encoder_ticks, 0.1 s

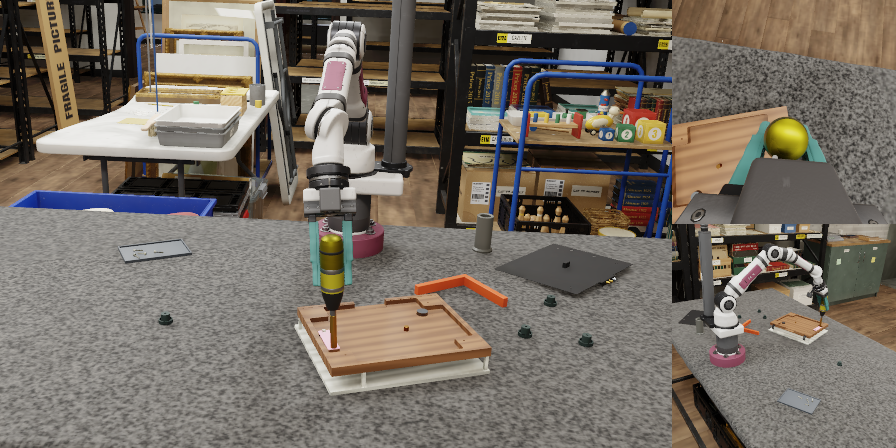R joints 4 42 77 2 41 -28, 588 -11 170, 45 9 -89, 9 -99 -5, 36. Camera 1596 27 608, -94 -3 -33, -5 100 4
2095,2521,2929,2073,2515,1733,36

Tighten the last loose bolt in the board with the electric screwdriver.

2095,2522,2931,2074,2511,1734,1
